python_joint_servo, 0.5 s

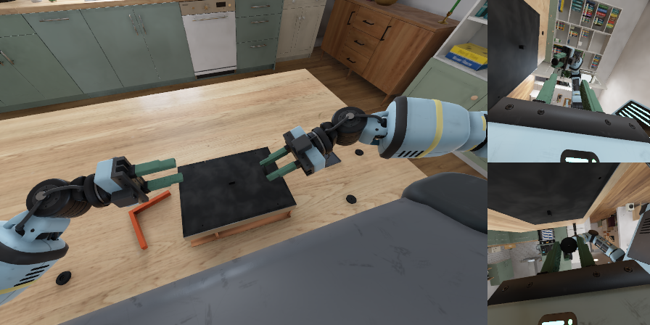R joints 104 72 -98 120 -34 39 -88, 400 -162 190, -1 91 -42, -100 -5 -8, 31. L joints 57 45 -43 114 -49 43 19, 430 53 240, 0 -100 0, 0 0 100, 44. Torso joints 418. Base. Head -18 53. Camera 178 -23 557, 57 -19 -80, -32 -95 0
right.servo_j([1.809, 1.254, -1.707, 2.090, -0.593, 0.687, -1.536])
right.gripper.move(0.031)
left.servo_j([0.999, 0.784, -0.755, 1.987, -0.857, 0.755, 0.330])
left.gripper.move(0.044)
torso.move(0.418)
base.move(0.000, 0.000, 0.000)
head.move(-0.321, 0.925)

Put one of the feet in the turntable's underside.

right.servo_j([1.592, 0.962, -1.508, 2.026, -0.294, 0.494, -1.702])
right.gripper.move(0.028)
left.servo_j([0.995, 0.776, -0.754, 1.978, -0.851, 0.765, 0.319])
torso.move(0.420)
head.move(-0.318, 0.925)
